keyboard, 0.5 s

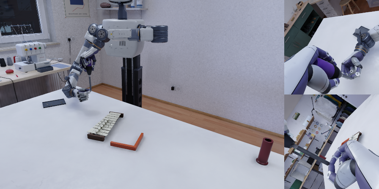R -314 472 1203, 98 -17 -1, -1 1 -100, 0, tips 18 40 106, 19 52 108, 7 45 63, -10 43 56, -22 42 51. L -323 327 1202, 1 100 1, 96 -1 29, 27, tips 14 -23 124, 23 -65 125, 6 -65 125, -10 -44 56, -22 -42 51. Base. Camera 617, 0 38 93, 100 -1 0

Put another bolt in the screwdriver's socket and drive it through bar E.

L> d3 q18 x15
